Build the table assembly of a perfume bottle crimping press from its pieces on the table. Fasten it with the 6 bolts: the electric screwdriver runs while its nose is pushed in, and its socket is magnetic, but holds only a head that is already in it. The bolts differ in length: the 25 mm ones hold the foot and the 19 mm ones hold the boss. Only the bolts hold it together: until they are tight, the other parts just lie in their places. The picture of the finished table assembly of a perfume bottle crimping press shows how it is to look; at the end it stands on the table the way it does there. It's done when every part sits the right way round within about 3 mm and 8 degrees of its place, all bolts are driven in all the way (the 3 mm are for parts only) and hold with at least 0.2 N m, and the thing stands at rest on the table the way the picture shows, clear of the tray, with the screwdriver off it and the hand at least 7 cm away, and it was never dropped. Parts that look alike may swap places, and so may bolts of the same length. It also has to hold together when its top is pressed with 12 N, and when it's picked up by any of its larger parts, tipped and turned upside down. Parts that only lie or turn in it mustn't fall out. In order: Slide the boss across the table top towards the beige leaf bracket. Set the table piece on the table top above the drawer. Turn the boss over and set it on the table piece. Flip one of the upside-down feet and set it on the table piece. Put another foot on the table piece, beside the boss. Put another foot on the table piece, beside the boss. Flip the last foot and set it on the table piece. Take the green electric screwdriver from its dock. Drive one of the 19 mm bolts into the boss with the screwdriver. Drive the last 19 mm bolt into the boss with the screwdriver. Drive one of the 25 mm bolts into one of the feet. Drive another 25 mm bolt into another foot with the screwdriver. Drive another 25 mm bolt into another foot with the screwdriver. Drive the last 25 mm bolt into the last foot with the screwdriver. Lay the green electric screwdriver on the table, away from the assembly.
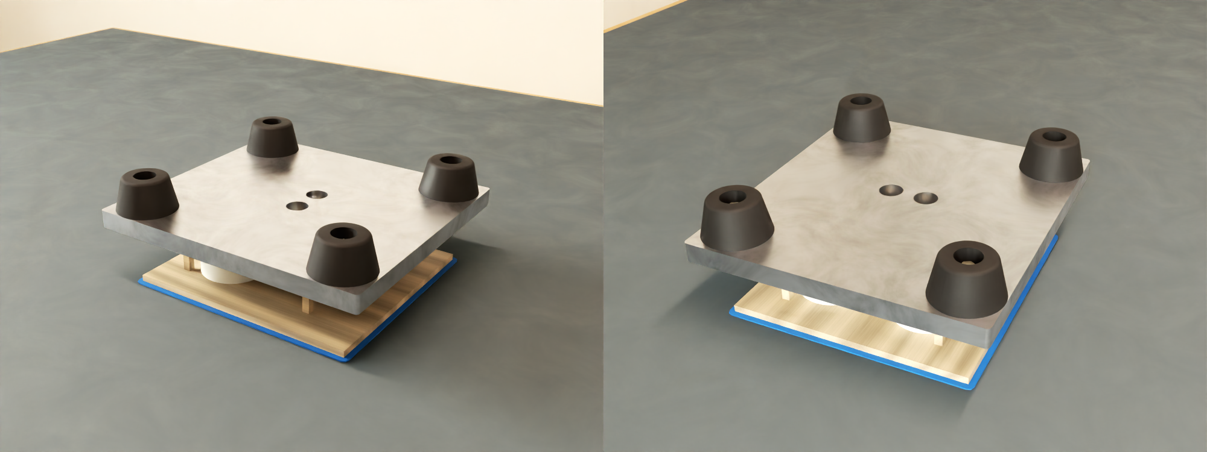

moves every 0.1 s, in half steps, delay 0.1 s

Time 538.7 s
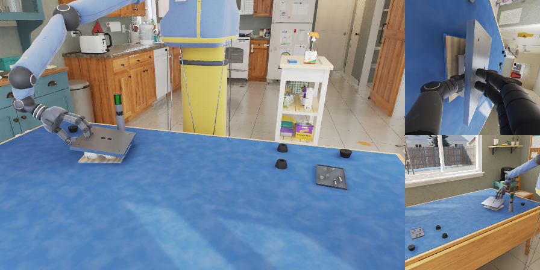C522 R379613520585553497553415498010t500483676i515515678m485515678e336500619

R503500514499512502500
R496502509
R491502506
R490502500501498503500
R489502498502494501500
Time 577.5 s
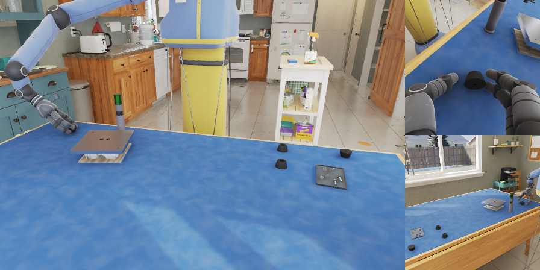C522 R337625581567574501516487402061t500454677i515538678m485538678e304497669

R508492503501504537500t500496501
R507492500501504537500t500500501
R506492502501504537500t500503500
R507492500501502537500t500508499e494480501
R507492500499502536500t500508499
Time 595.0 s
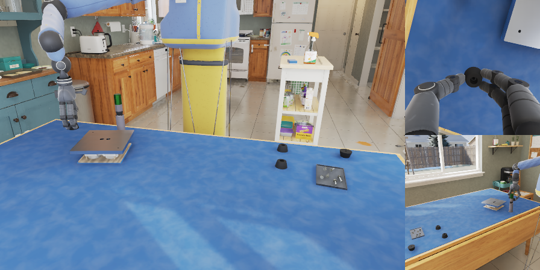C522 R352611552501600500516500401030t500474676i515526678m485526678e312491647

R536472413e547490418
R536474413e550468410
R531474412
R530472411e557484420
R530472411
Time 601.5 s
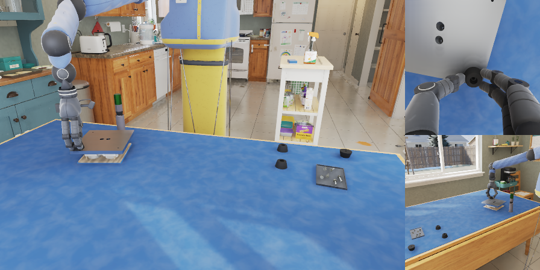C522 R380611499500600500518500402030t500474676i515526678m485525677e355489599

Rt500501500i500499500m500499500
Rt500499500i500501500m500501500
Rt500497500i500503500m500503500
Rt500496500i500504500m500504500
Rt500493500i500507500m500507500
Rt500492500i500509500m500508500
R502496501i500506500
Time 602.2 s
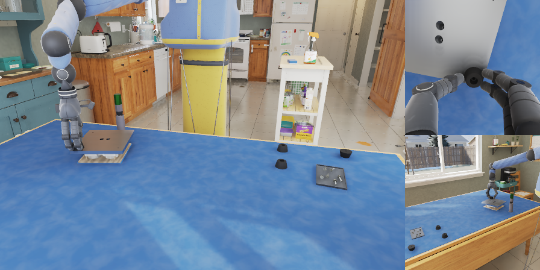C522 R380611499500600500518500402042t500468676i515532678m485531678e355489599

Rt500496500
hold
hold
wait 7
R503492502t500498500i500502500m500502500
R503476502
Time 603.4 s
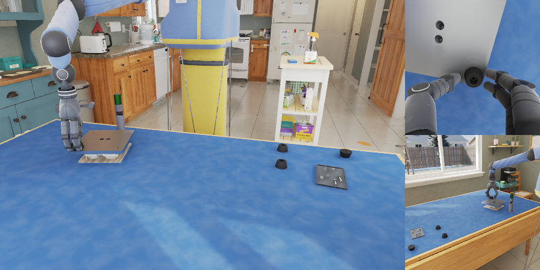C522 R380611499500600500518500402052t500462676i515536678m485536678e355489599

R502456501t500495500i500505500m500505500
R502440501
R502440504
R502462504
hold
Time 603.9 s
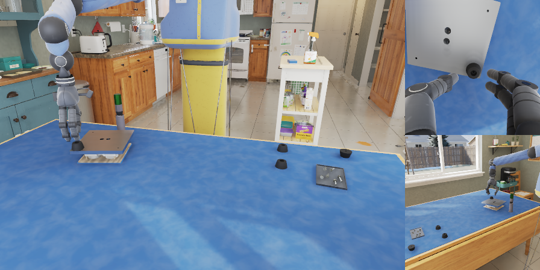C522 R379599499500600499518499402061t500458676i515541678m485541678e351483600

hold
hold
hold
hold
hold
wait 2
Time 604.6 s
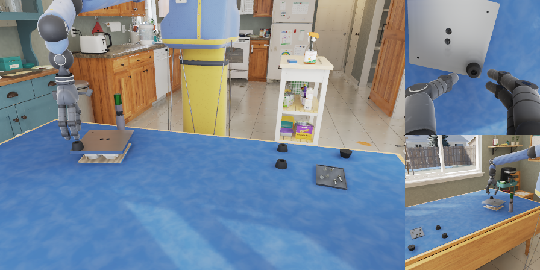C522 R379599499500600500518500402061t500457676i515541678m485541678e351483600

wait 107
B500501500
B500508500
B500519500
B500531500
B500542500
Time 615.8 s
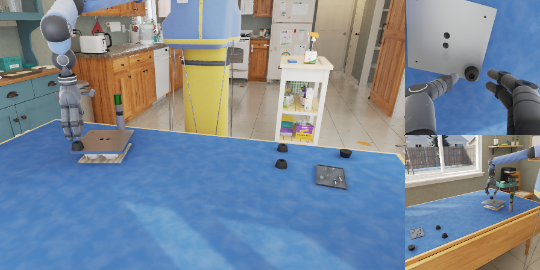C522 R386599497500600500518500402061t500457676i515541678m485541678e359483598

B501551501
B501558501
B500563500
B500565500
B500565501
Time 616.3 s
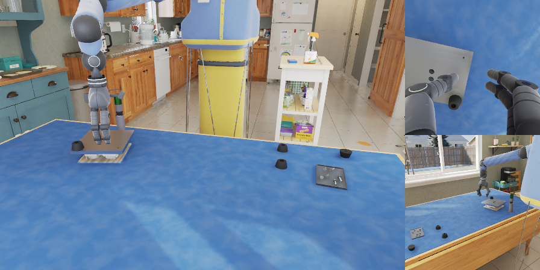C522 R417599489500600500518500402061t500457676i515541678m485541678e389483590

B500564501
B501559501
B501552501
B500543501
B500533501
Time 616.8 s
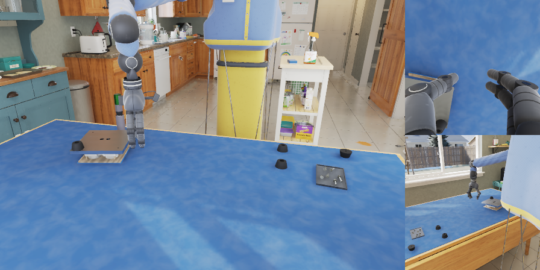C522 R447599481499600500518500402061t500457676i515541678m485541678e418483582

B500521500
hold
hold
R499498502
hold
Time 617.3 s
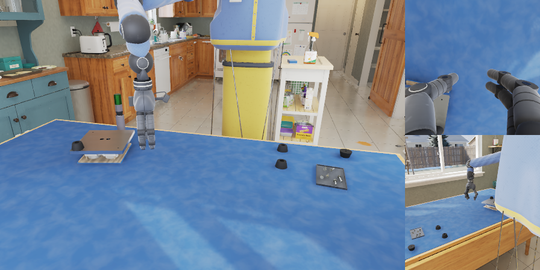C522 R451599480500600500518500402061t500457676i515541678m485541678e423483580

hold
hold
hold
hold
hold
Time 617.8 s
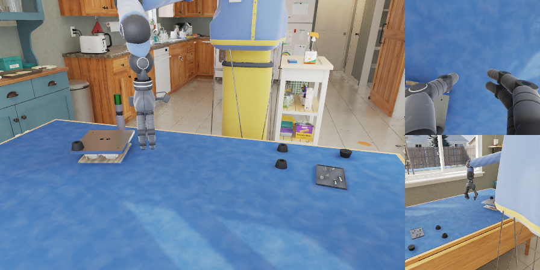C522 R452599479500600500518500402061t500457676i515541678m485541678e423483580

hold
hold
hold
hold
hold
hold
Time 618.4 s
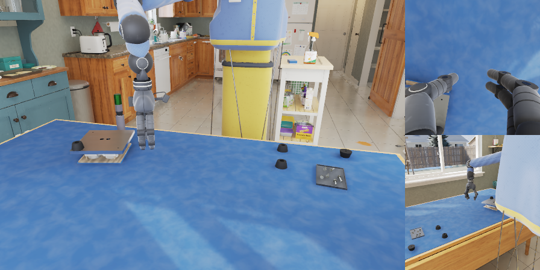C522 R451599480500600500518500402061t500457676i515541678m485541678e423483580

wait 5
R511496502
R534498504500496500500e517486485
R560500508500492500500
R585500510500490500500
R599504512500490500500e536508479
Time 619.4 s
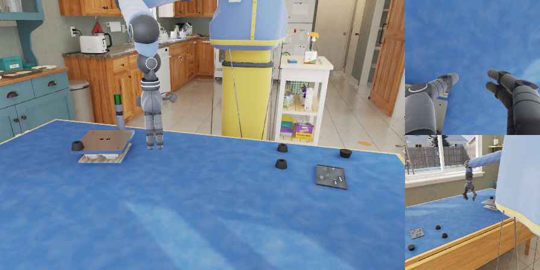C522 R463600481500600500523500403061t500457676i515541678m485541678e426482578

R604502508500488500500
R603500505500488500500e548500470
R602502507500488500500e553486466
R601500509500488500500
R601496509500490500500
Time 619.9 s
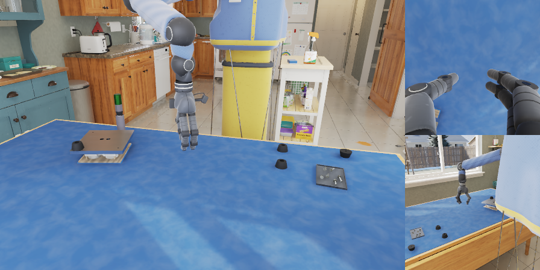C522 R490600482499600500533500406061t500457676i515541678m485541678e437479571

R603504513500490500500e555510473
R601502509500488500500
R602502507500488500500
R602504507500488500500
R602506507500488500500
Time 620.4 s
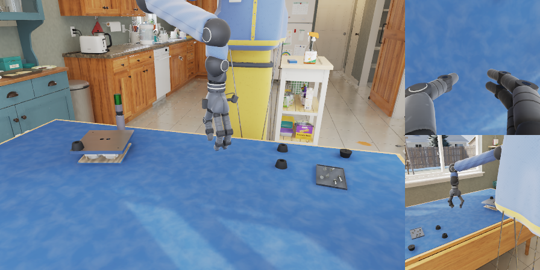C522 R517602484499600500543500410061t500457676i515541678m485541678e452482564

R602506507500488500500e572508477
R601504509500488500500
R600502510500488500500
R600502510500488500500
R600504510498490499500
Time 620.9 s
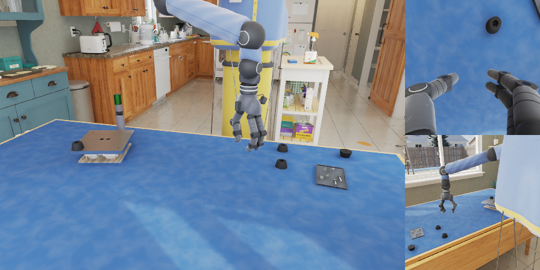C522 R544604486499600500553501415061t500457676i515541678m485541678e471484559

R600504510498490499500e580508487
R600504510500488500500
R601502509500488500500
R597506511500488500500
R582508511497490501500
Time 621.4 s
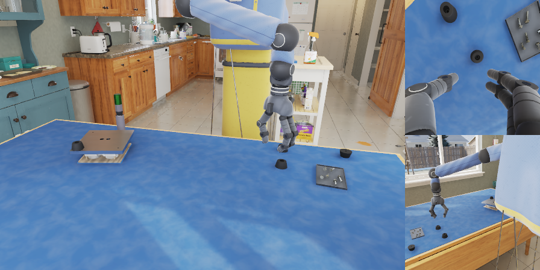C522 R570606489500600500562501421061t500457676i515541678m485541678e493486556

R550524508
R519530504500498500500
R502518501
R502504501
R501498503498500499500
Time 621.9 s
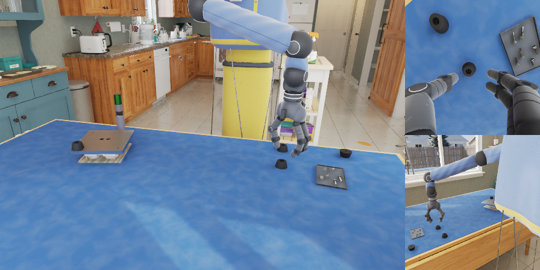C522 R577611489499600500564501423061t500457676i515541678m485541678e500489556

hold
hold
hold
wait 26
R501500503
R494518508e502508501
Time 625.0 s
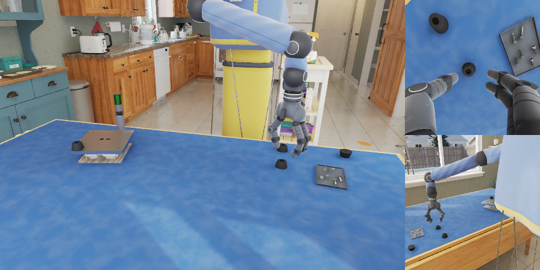C522 R577611489500600500564500423061t500457676i515541678m485541678e499489556

R488536514
R488548514t500503500i500498500m500498500
R493550510t500506500i500496500m500496500
R498546506t500508499i500494500m500494500
R502532501t500508499i500494500m500494500
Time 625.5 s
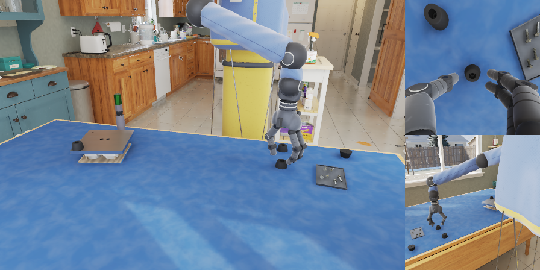C522 R574623492500600500564500423056t500461676i515539678m485539678e499496558

R503516502t500499500i500499500m500500501
Rt500496501m500502500
R501498503i500502500
Rt500504501i500496501m500495500
Rt500512500i500489500m500488500
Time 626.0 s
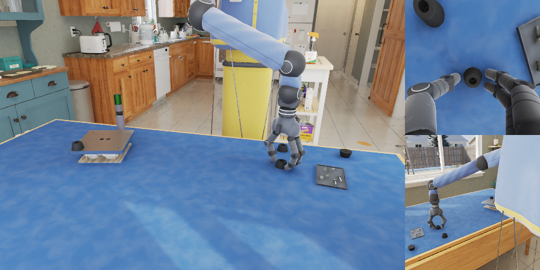C522 R574626492500600500564500423053t500461677i515537678m485537678e500497558

Rt500512500i500488500
Rt500513500i500487500m500488500
Rt500501500i500500499m500500499
Rt500503499i500499499m500498499
Rt500506497i500497498m500496498
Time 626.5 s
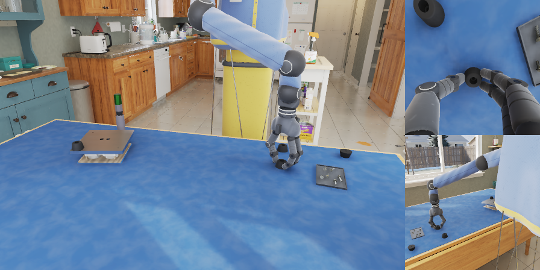C522 R574626492500600500564500423032t500472677i515527678m485527678e500497558

Rt500508497i500494499m500494499
hold
Ri500494499m500494499
Rt500507498i500494498
Rm500494498
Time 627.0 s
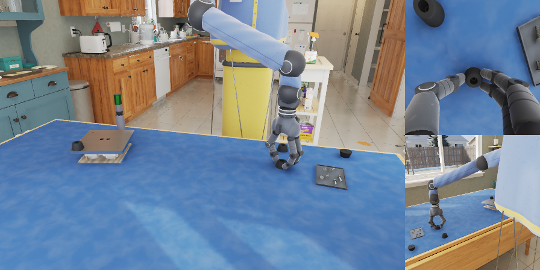C522 R574626492500600500564500423030t500474676i515526678m485526678e500497558

hold
hold
hold
hold
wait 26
R502484501
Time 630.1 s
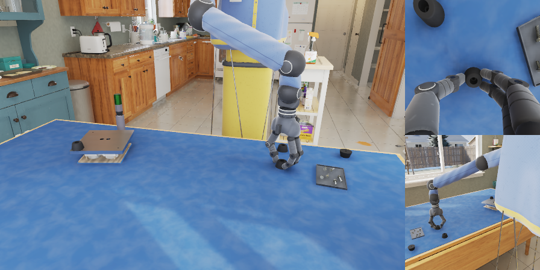C522 R574626492500600500564500423030t500474676i515526678m485526678e500497558

R500458500
R481448504500502500500
R451456515500506500500e437474496
R422470522500508500500
R405480525500510500500
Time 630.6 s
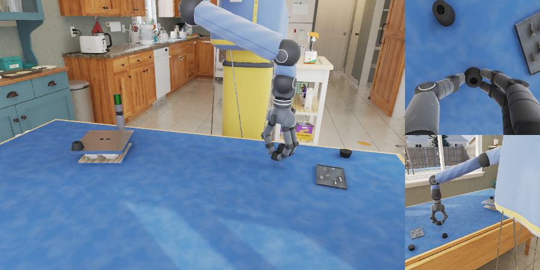C522 R565616494500600499561499421030t500474676i515526678m485526678e486491558

R400484526502510501500
R401488527503510499500e407492519
R404490526503510499500
R403490528502512501500
R403490528500510500500
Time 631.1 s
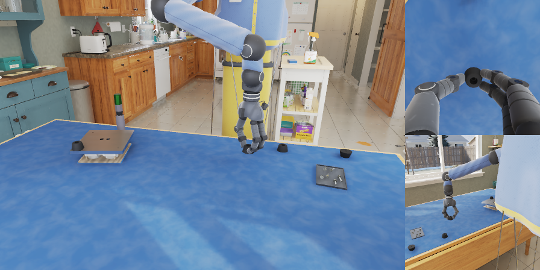C522 R538613501499600499553500415030t500474676i515526678m485526678e459489564

R404488526500510500500e414490530
R404488526502510501500
R403486528502510501500
R402486530502510501500
R403490528500510500500e422490543
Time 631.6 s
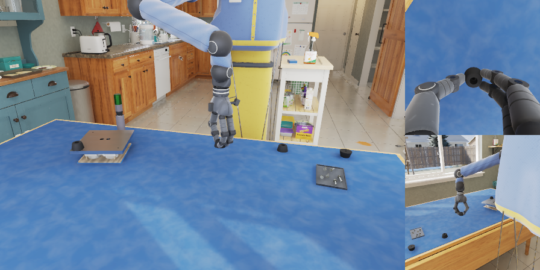C522 R511611508499600499545500411030t500474676i515526678m485526678e434487574

R404490526500512500500
R403488525502512501500
R401488524503510499500e434488547
R404488523500510500500
R404488523500510500500
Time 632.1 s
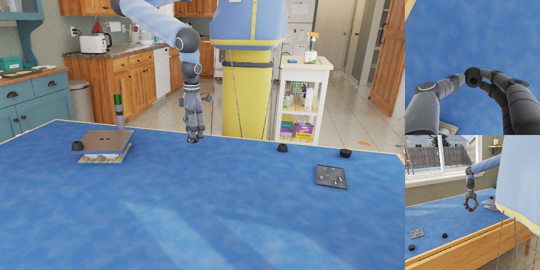C522 R484608514500600499535499406030t500474676i515526678m485526678e414483587

R405490525502510501500
R405488525502510501500e445488547
R407488526502510501500
R407488526500510500500
R407486526500510500500e451486554
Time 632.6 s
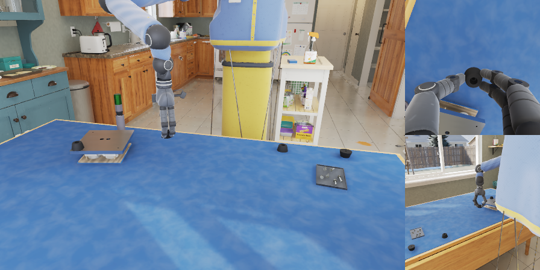C522 R458606520500600500527500404030t500474676i515526678m485526678e398480602

R405488529502512501500
R403486528502512501500
R403488528500510500500
R403486528499510502500e460486555
R403486528499510502500
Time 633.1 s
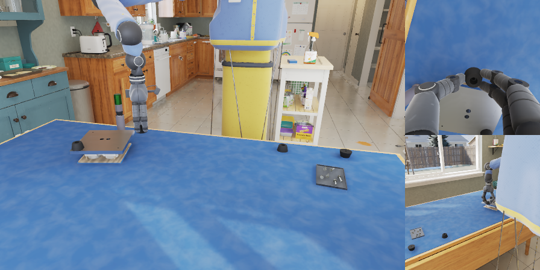C522 R431604528500600500517500401030t500474676i515526678m485526678e386476617

R404484523500510500500
R403488525500510500500e473490547
R403488525499510502500
R405488525499510502500
R407488526502510501500
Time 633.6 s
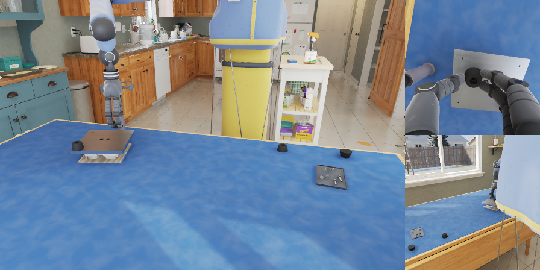C522 R404601534500600500507500400030t500474676i515526678m485526678e378473631

R405484525502510501500e482490534
R405486525499512502500
R406486527499512502500
R403482528500510500500e488492528
R413490525500508500500
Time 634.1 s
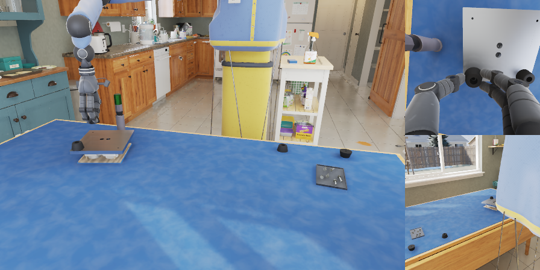C522 R378598541500600500497500400030t500474676i515526678m485526678e372470642

R425500521501508503500i500495499
R450518516501506503500
R478532507
R496532502
hold
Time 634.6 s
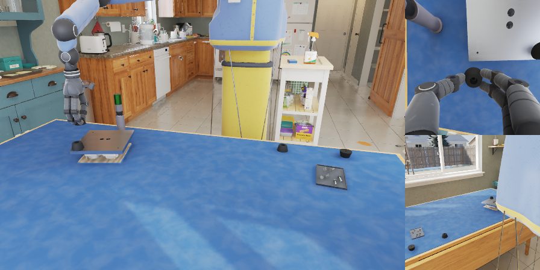C522 R366604544499600501493500400030t500474676i515526678m485526678e372473643

R502500501
hold
hold
hold
hold
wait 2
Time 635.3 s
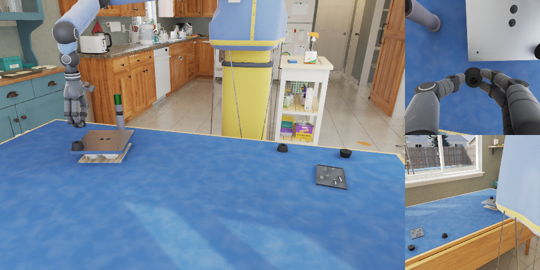C522 R366604544499600500493500400030t500474676i515526678m485526678e372473643

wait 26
R521500498
R547506491e509506480
R562510487
R564510488
R547514496i500494499
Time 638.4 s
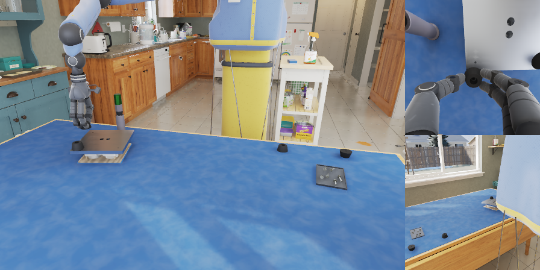C522 R375607541499600500493500400030t500474676i515526678m485526678e374474640

R526516498
R509514501
hold
R503496502498500499500
hold
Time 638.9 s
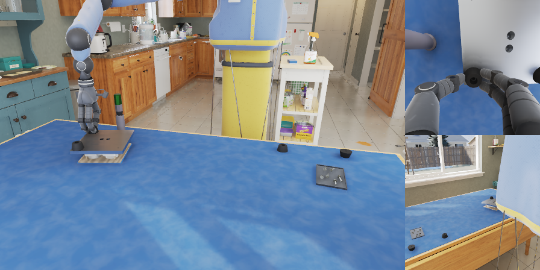C522 R380610541499600500493500400029t500474676i515525678m485526678e374476639

hold
hold
hold
R502498501
hold
hold
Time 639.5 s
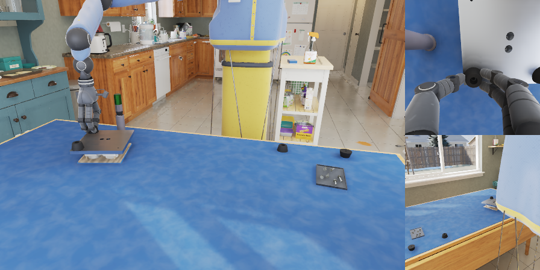C522 R380610541499600500493500400029t500474676i515525678m485526678e374476639

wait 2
Ri500494498
R502496501
R500496500
R500498500
hold
R501498503
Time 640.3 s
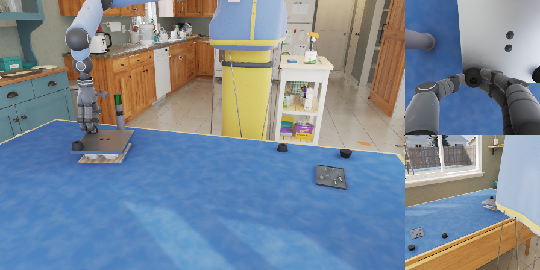C522 R379611541499600500493500400029t500474676i515525678m485526678e374476639

R501498503i500495498m500495499
Rt500503499i500498499m500498499
Rt500499500i500500501m500501500
Rt500498500i500501500m500502500
Rt500497500i500503500m500503500
Rt500496500i500504500m500504500
Rt500491500i500510500m500509500
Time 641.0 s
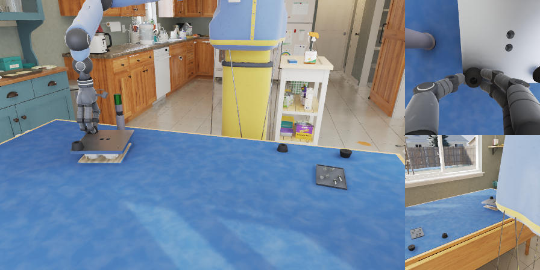C522 R379611541499600500493500400036t500471676i515528678m485529678e374477639

Rt500492500m500507500
Rt500494500
Rm500502500
hold
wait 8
R502490501t500498500i500502500m500503500
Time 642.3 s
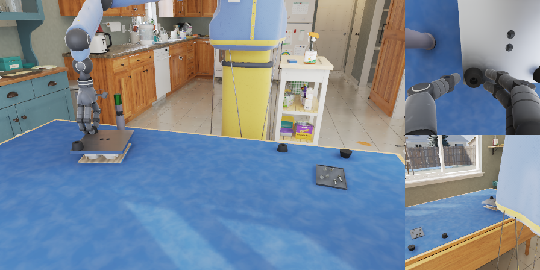C522 R379611541499600500493500400052t500462676i515537678m485536678e374476639

R502474501
R502456501t500495500i500505500m500505500
R502440501i500504500e496474502
R502440504
R503462502
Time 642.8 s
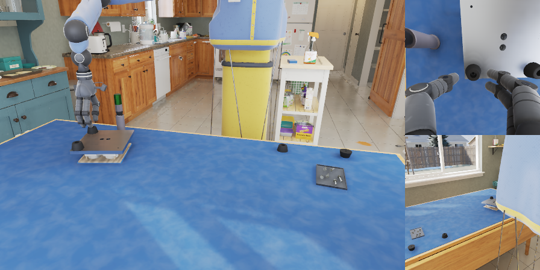C522 R379600541499600499493499400061t500458676i515541678m485541678e373471642

hold
hold
hold
hold
hold
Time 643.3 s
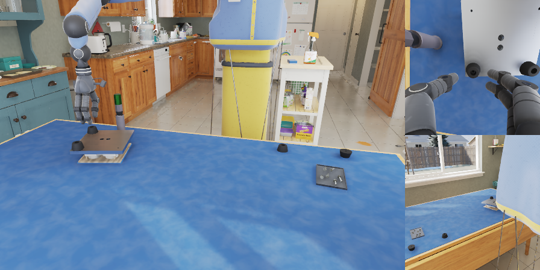C522 R379599541499600500493500400061t500458676i515541678m485541678e373471642

hold
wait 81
R512496501
R539496500500496500500
R567496498500490500500
R587498494500486500500
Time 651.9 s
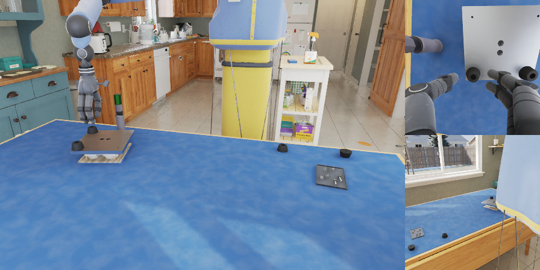C522 R386599541499600500497500400061t500458676i515541678m485541678e373471641

R598498492500484500500e513504467
R604498494500484500500
R605498495500484500500
R603502496500484500500
R601506494501484498500e525510454
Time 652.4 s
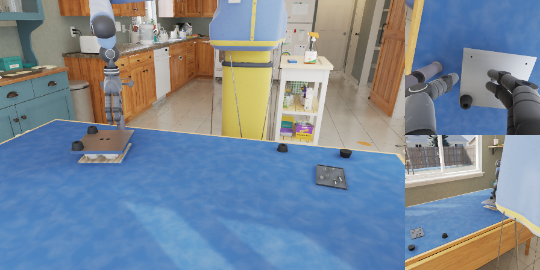C522 R413599539499600499512499401061t500458676i515541678m485541678e377473633

R602504493501484498500
R607502493500484500500
R607504496500484500500
R604502497500484500500e532510449
R604502497501484498500
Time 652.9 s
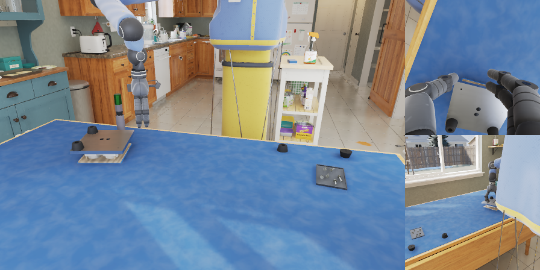C522 R441601537499600500526500404061t500458676i515541678m485541678e384475620

R605500495501484498500
R604500494500484500500e540514445
R604498494500484500500
R604496494500484500500
R604496494500484500500e549510444
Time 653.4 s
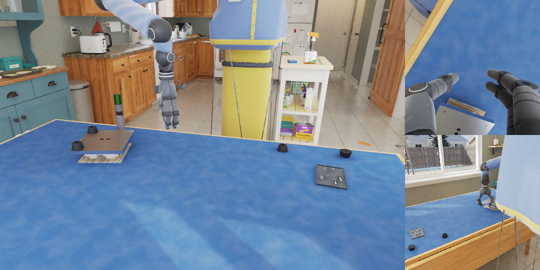C522 R468602535499600500541500409061t500458676i515541678m485541678e396478604

R605498495500484500500
R605500495500484500500e556498439
R605502495500484500500e563478434
R603502496500484500500
R604502497500484500500e565502445
